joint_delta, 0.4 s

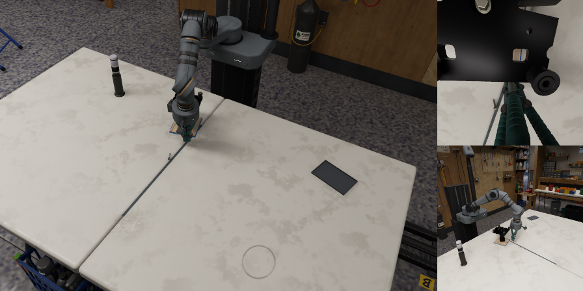R joints 15 -35 52 79 -20 67 122, 593 85 28, -14 -7 -99, -86 51 8, 2. Torso joints 683. Base. Camera 1547 648 1098, -65 -29 -71, -44 90 4

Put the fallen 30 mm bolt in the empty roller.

R462555516401465595349506 B500500500
